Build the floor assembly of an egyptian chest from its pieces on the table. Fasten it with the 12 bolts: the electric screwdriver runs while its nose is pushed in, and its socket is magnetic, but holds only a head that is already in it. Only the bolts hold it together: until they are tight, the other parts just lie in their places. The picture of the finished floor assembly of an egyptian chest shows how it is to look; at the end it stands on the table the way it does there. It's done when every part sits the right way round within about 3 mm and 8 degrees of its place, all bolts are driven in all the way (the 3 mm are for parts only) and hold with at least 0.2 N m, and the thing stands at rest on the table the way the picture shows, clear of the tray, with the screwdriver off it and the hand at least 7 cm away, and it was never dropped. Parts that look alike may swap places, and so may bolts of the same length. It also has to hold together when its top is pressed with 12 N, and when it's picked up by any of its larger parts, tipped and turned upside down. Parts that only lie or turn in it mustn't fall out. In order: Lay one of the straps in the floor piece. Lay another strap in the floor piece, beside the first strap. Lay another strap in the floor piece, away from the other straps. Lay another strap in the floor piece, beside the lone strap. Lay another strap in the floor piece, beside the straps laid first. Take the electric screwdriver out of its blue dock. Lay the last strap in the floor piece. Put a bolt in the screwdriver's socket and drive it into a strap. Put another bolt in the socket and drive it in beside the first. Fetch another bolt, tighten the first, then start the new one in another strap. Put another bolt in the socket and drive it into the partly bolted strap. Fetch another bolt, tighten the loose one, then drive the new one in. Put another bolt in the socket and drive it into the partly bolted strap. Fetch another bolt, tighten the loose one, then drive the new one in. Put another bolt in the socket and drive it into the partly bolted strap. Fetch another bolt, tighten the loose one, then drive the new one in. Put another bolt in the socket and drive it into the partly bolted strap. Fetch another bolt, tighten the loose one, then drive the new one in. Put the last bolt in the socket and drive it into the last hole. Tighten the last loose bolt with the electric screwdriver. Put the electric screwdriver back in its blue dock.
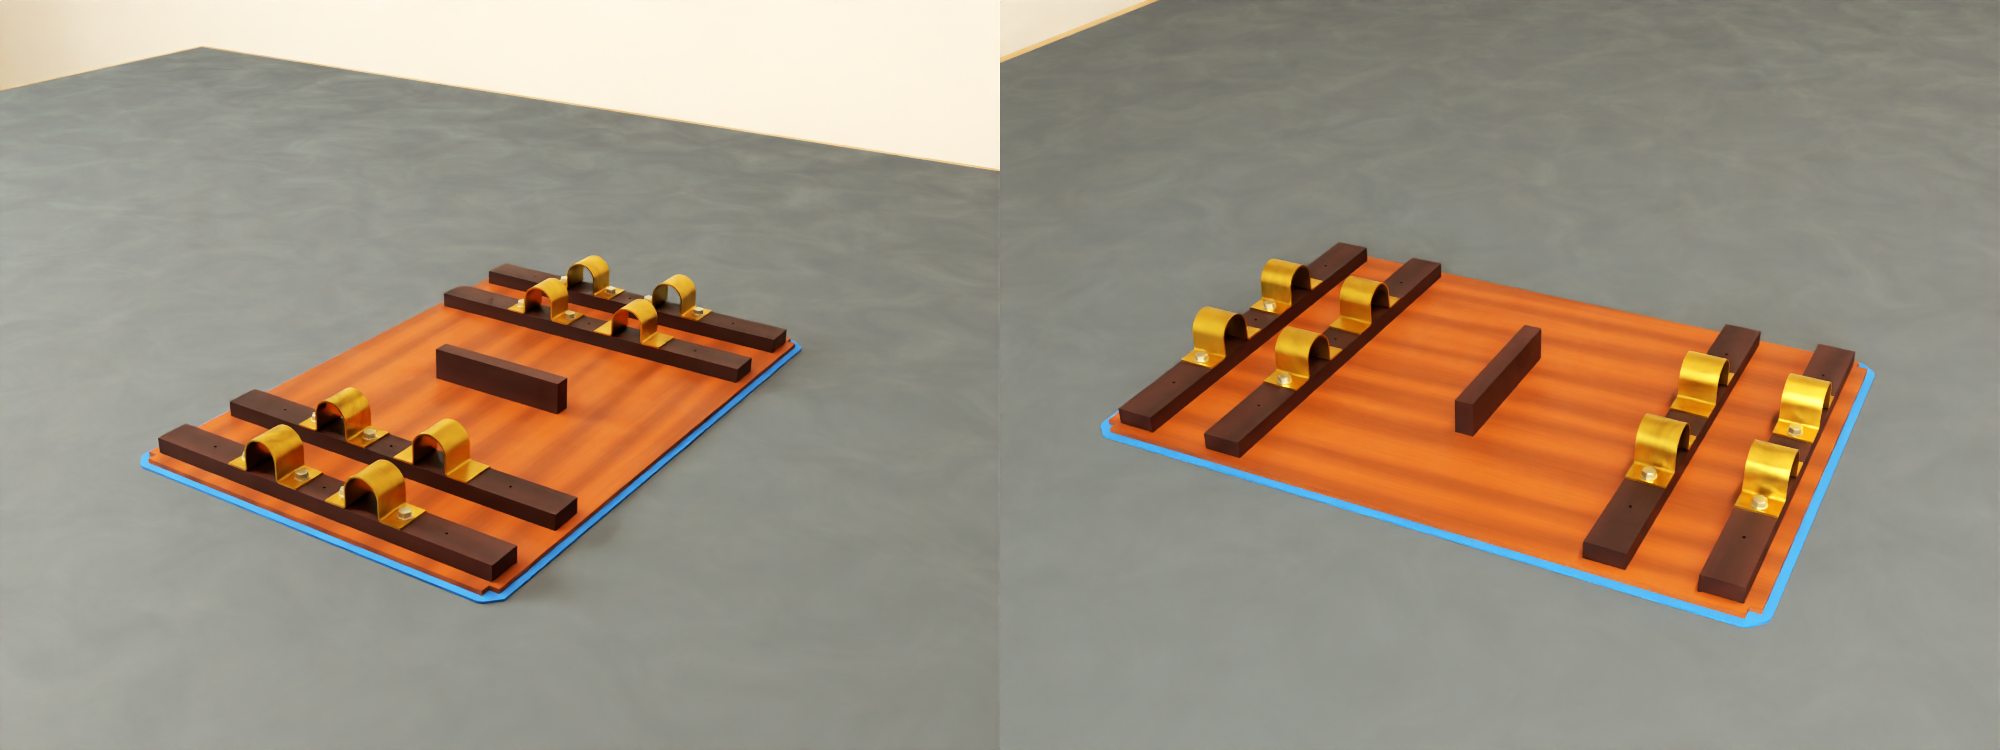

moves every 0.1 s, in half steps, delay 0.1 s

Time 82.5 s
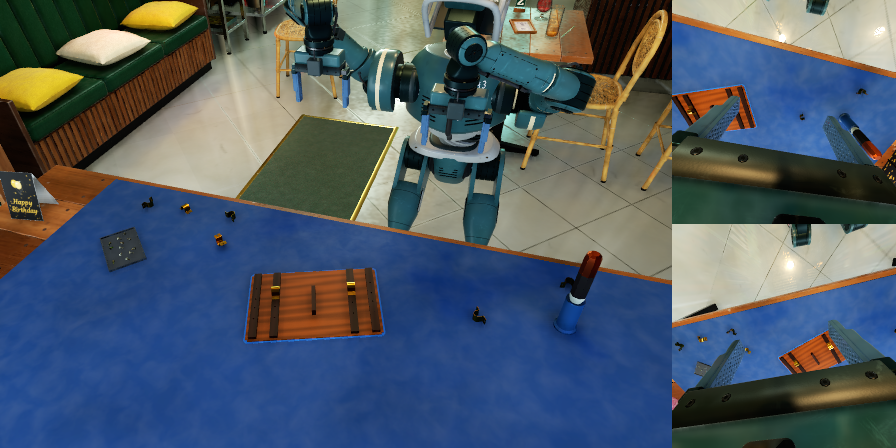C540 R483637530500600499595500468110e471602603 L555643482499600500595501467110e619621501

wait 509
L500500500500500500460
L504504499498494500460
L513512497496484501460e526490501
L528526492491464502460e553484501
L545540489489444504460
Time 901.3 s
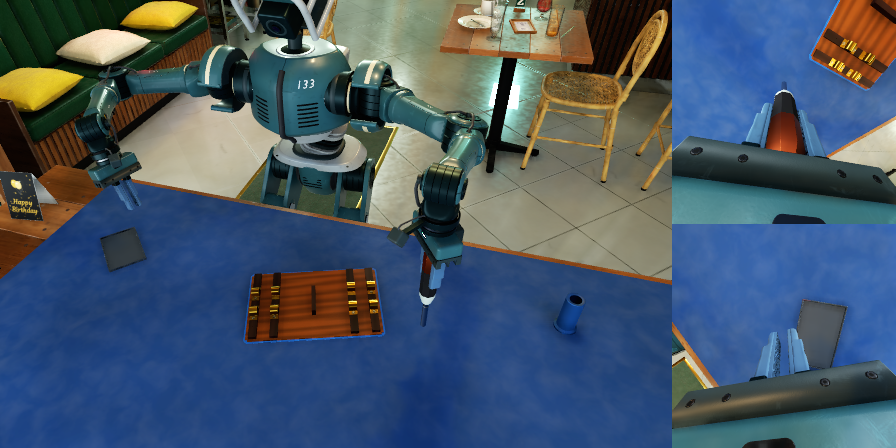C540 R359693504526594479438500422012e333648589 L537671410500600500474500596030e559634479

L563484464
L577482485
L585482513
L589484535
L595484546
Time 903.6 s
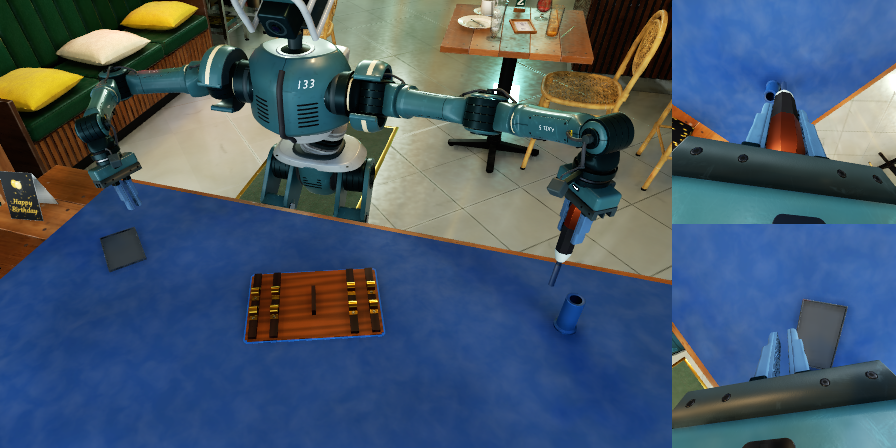C540 R359693504526594479438500421012e333648589 L603660427501600500474501597030e573628492

B498513500
B498521500
B497526500
B497527500
B497523500
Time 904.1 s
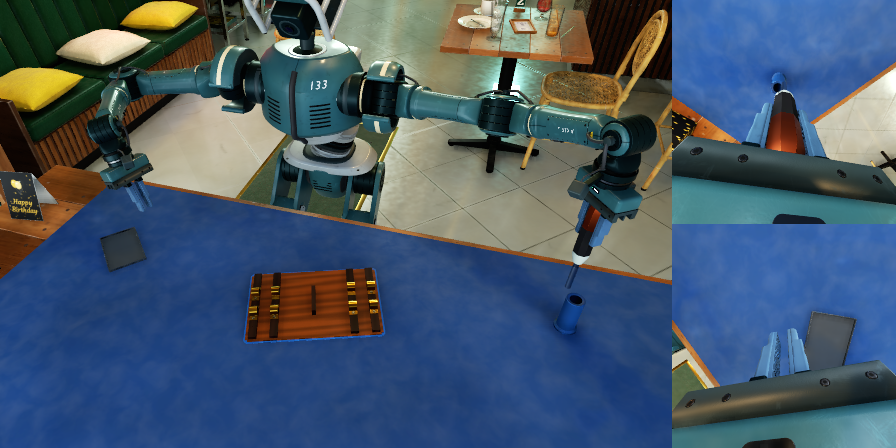C540 R368693502526594479438500421012e341648587 L613660425501600500474500597030e581628490

B498515500
hold
hold
hold
hold
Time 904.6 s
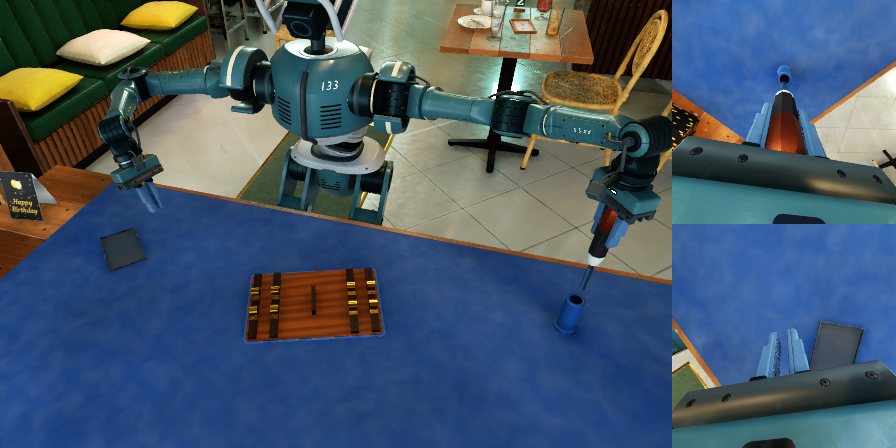C540 R374693501526594479438500421012e348648586 L618659424501600500474501597030e588628489

hold
hold
hold
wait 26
L500502500
L500510502
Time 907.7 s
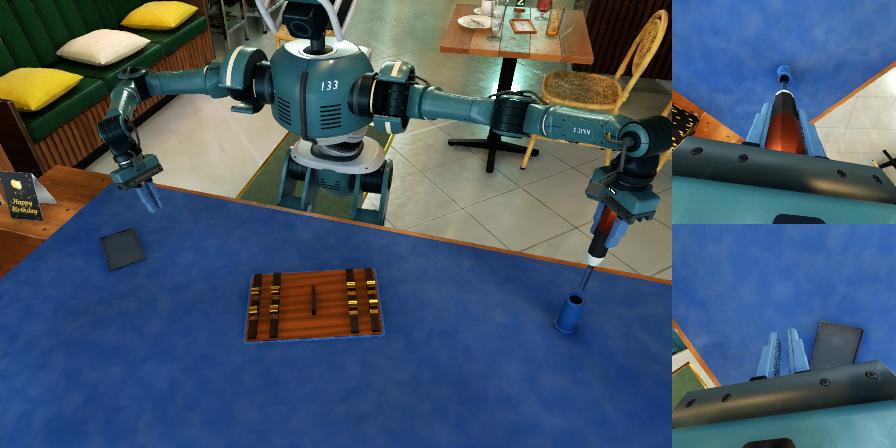C540 R374693501526594479438500421012e348648586 L618660424501600500474501597030e588628489

L500522502
L500536502
L500548502
L500554502
L500556500
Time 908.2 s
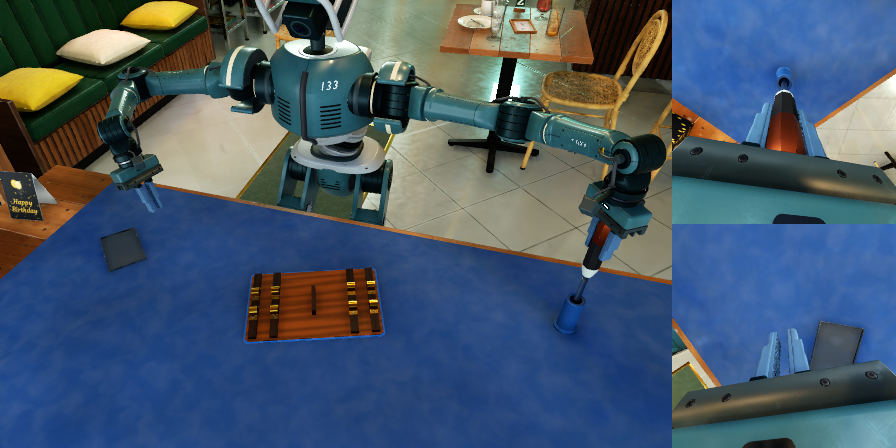C540 R374693501526594479438500421012e348648586 L618671424501600500474500597030e593635493

L500556500
L500552502
L500546502
L500536502
L500526500
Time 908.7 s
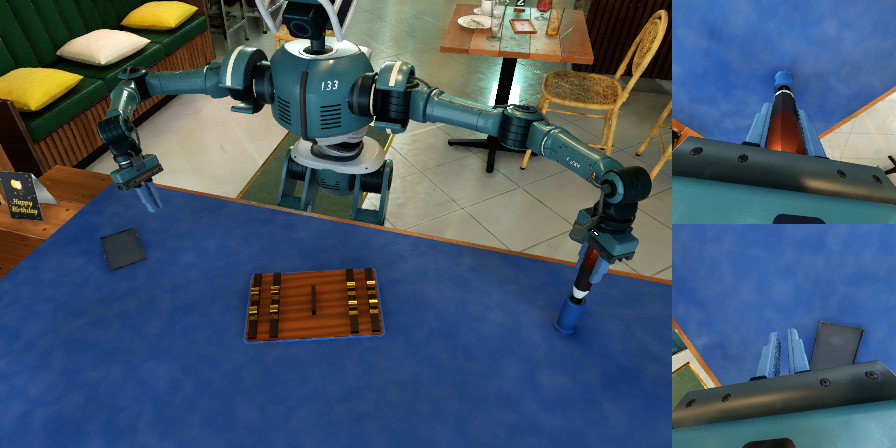C540 R374693501526594479438500421012e348648586 L618685424501600500474500597030e595639495

L500518500
L500512500
L500506500
L500502500
L500500500
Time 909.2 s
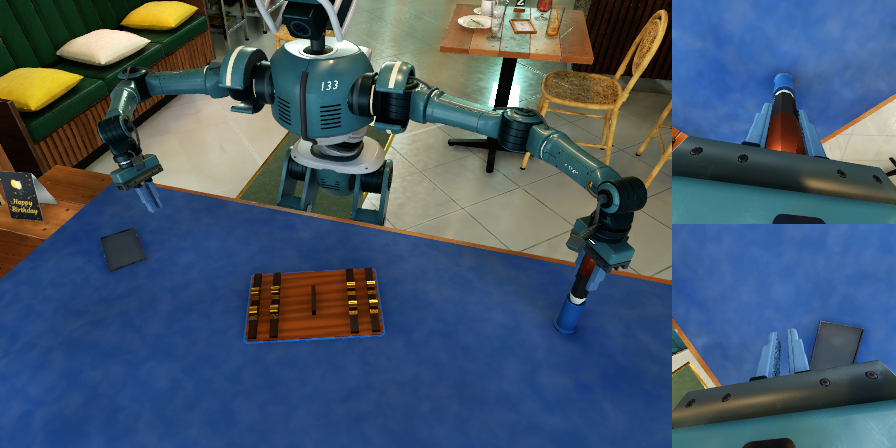C540 R374693501526594479438500421012e348648586 L618689424500600500474500597030e596641496

hold
hold
L500498500
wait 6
L500500500500500500523
hold
hold
hold
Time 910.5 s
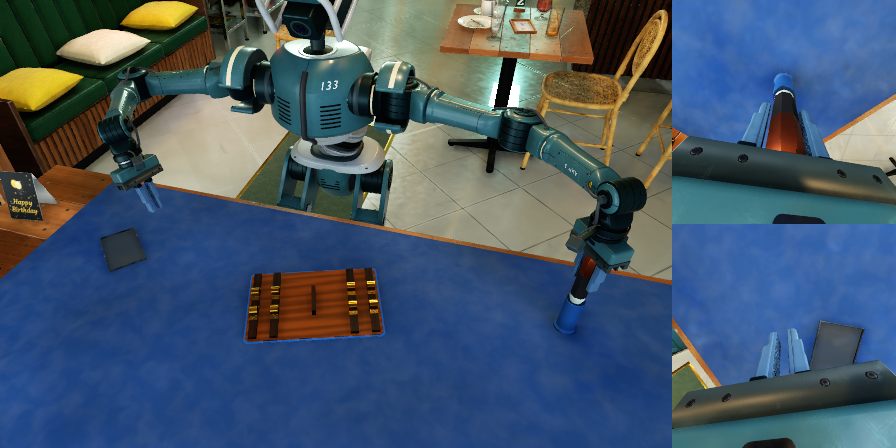C540 R374693501526594479438500421012e348648586 L618689424500600500474500596040e596641496

hold
hold
hold
L500492500
L500482502
L500468502
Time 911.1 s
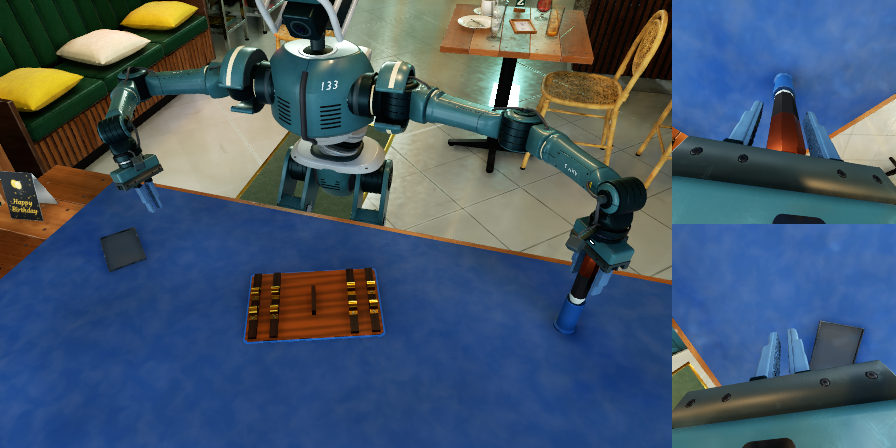C540 R374693501526594479438500421012e348648586 L618689424500600500474500596053e596641496

L500454500
L498440498
L498434500
L496434499
L494438501
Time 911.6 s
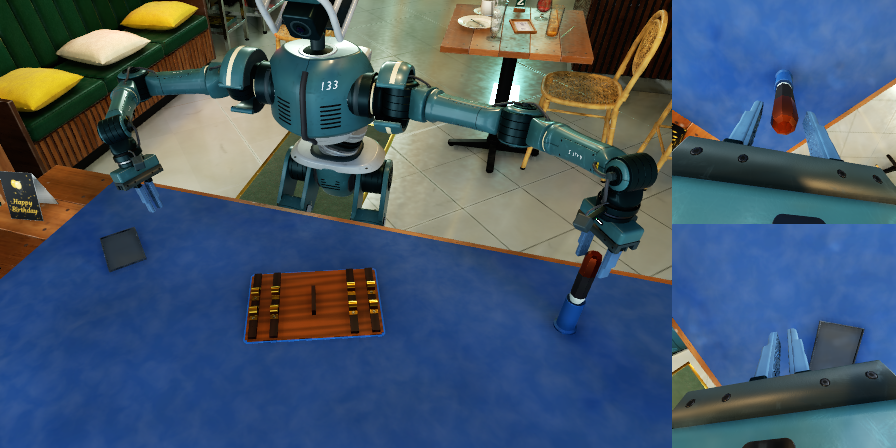C540 R374693501526594479438500421012e348648586 L618675424500600500474500597053e594637494

L483448505
L472462508
L459476512
L450488516
L452494517
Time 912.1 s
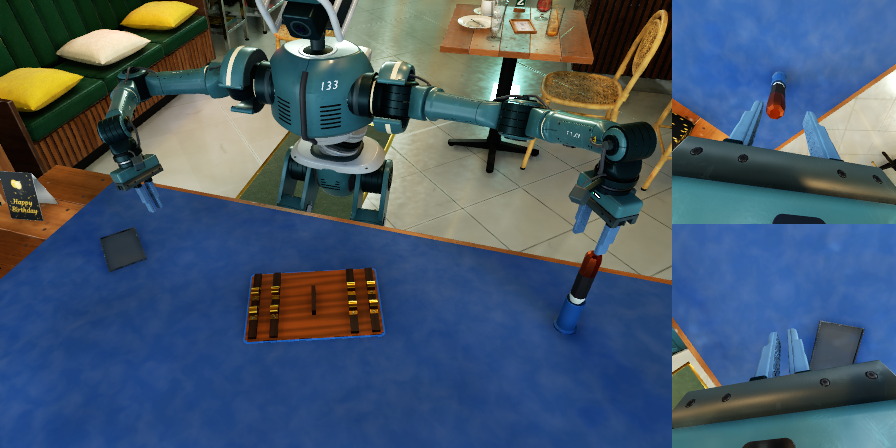C540 R374693501526594479438500421012e348648586 L611662426501600499474501597053e594633494

L458496514
L467498510
L478500506
L491500504
hold
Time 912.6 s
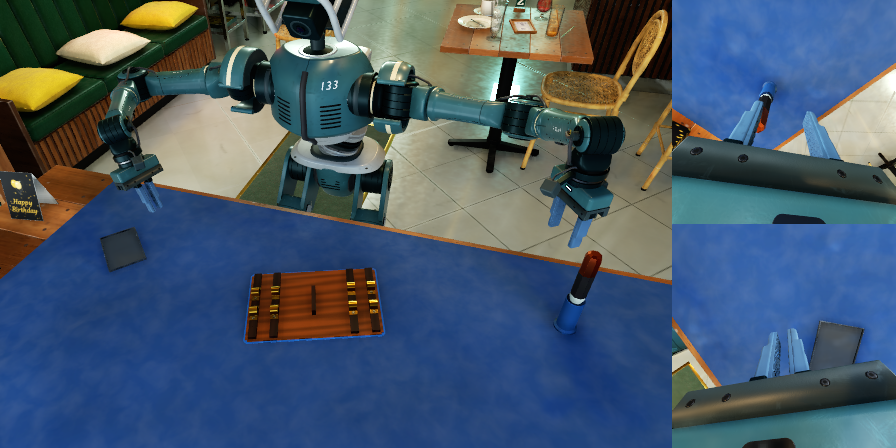C540 R374693501526594479438500421012e348648586 L601661429501600500474501597053e597636498

hold
hold
hold
hold
hold
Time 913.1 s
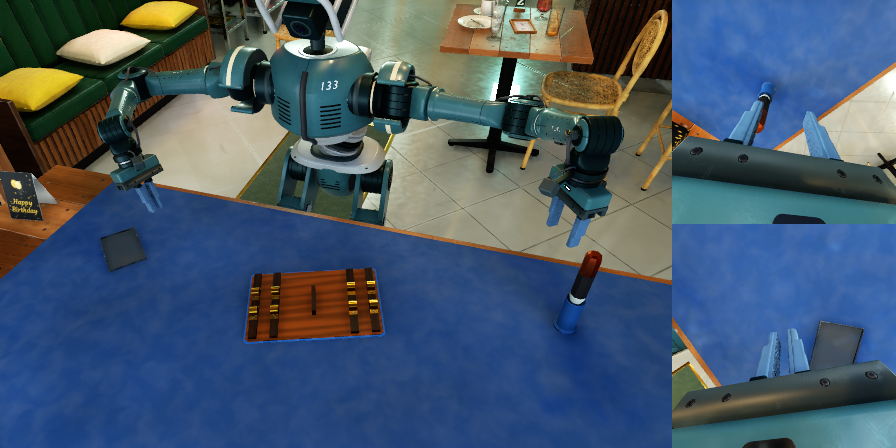C540 R374693501526594479438500421012e348648586 L601661429500600500474500597053e597636498

hold
hold
hold
hold
hold
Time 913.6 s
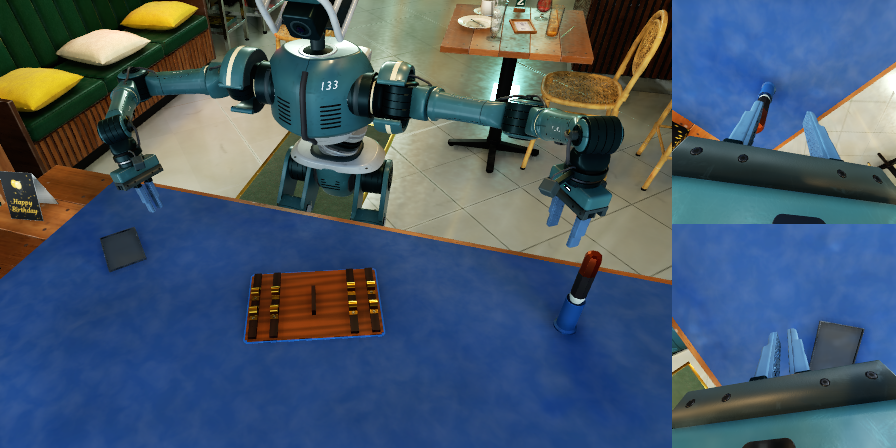C540 R374693501526594479438500421012e348648586 L601661429500600500474500597053e597636498

done
